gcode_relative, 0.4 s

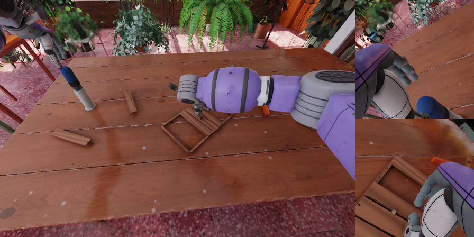R 585 -150 40, 4 -5 -100, 62 -79 6, 4, tips 17 33 106, 18 61 108, 6 43 74, -10 40 66. L 703 375 233, 0 0 -100, -97 -26 0, 57, tips 15 -11 124, 21 -83 126, 4 -83 125, -12 -83 122. Base. Head -5 50. Camera 181 -7 486, 64 -5 -77, -8 -100 0

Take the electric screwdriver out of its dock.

T2 G91 G1 X-5.2 Y-1.3 Z-47.3 A0.1 B0.3 C0.5 S50.9
T2 M100 (thumb) 1.1 -4.9 0.0
T2 M100 (index) 0.0 1.7 0.0
T2 M100 (middle) 0.0 1.2 0.0
T2 M100 (ring) 0.1 2.6 0.0
